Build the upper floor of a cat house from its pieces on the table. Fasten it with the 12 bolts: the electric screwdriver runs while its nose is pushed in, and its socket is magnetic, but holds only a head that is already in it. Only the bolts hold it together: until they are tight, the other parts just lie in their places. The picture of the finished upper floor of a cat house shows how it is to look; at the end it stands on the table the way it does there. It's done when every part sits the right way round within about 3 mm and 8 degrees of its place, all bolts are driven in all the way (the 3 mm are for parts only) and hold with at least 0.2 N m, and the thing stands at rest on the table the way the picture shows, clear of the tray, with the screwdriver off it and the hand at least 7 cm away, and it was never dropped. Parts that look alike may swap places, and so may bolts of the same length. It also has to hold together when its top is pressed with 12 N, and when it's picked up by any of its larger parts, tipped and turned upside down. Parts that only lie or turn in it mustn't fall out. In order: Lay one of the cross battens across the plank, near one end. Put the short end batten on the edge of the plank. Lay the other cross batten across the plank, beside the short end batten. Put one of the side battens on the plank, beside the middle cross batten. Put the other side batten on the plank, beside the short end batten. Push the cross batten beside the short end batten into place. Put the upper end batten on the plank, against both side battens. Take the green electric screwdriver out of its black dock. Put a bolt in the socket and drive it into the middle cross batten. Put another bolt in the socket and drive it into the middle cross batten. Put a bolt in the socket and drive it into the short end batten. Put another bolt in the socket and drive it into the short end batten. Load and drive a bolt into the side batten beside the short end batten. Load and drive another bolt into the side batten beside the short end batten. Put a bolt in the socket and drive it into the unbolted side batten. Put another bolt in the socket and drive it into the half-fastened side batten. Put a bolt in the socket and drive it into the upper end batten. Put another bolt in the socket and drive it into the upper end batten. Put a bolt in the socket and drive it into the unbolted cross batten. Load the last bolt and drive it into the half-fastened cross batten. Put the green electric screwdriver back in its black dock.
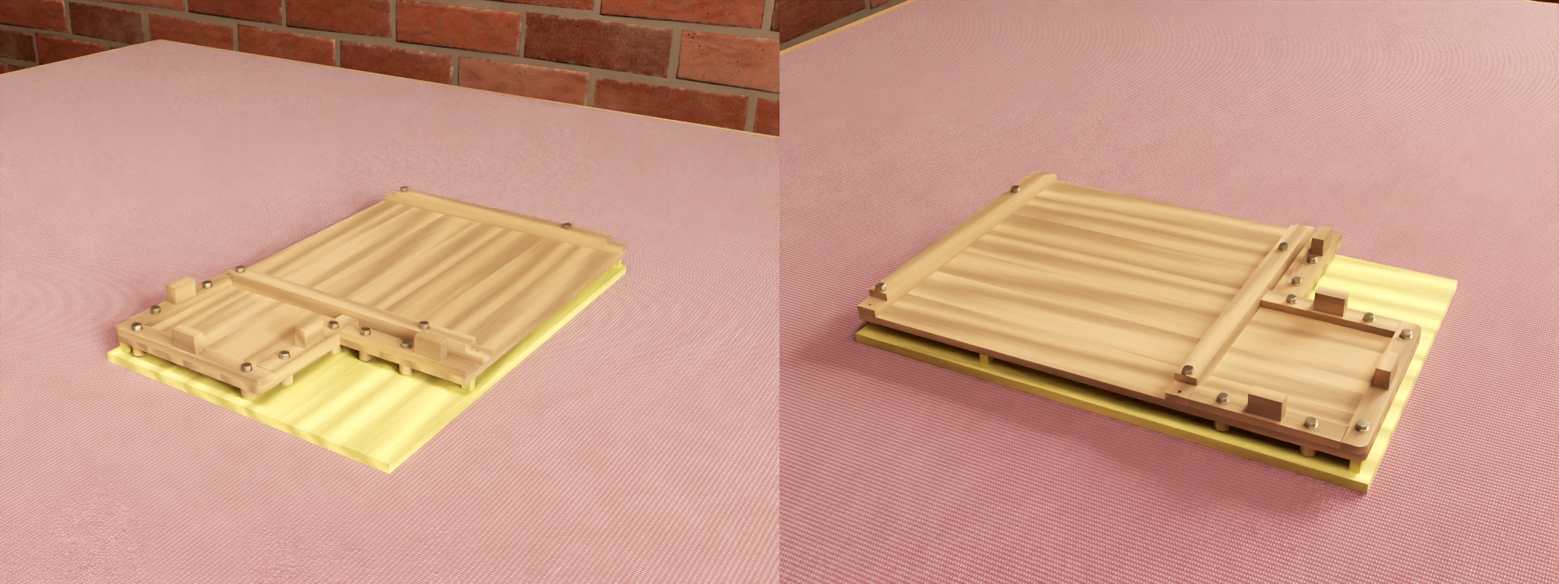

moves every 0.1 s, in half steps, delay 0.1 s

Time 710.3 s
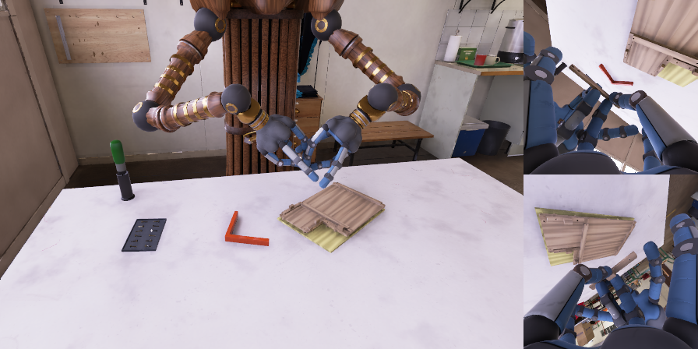C528 R532606474570570512568429516003t500489678i629500670m500512678r371500670e400588521 L538607467431571486569571514000t500509678i616500676m500491678r384500677e643579563

Ri491500505r509500505 Lt500501500m500499500
Ri493500504
Ri495500502 Lt500502500m500499500
Ri496500501r503500501 Lt500502499m500498499
Rr503500501 Lt500504499m500497499
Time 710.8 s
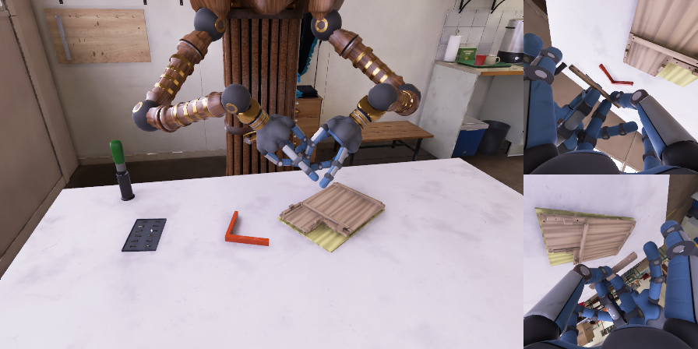C528 R532606474570570512568429516003t500489678i617500676m500512678r382500676e400588521 L539607467431571486569571514003t500512679i616500676m500489679r384500677e643579563

Lt500509500i514500493m500490500r485500492
Lt500509501i521500489m500489501r481500489
Li517500490r481500488
Li514500489r484500489
Lt500501500i510500492r488500491
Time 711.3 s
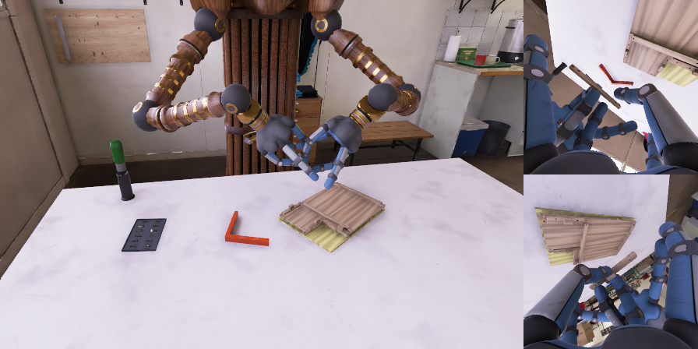C528 R532606474570570512568429516003t500489678i615500677m500512678r384500677e400588521 L538607467431571486569571514024t500522679i635500666m500478679r365500666e643579563

Li509500493r492500494
Lr497500497
Li502500498
hold
hold
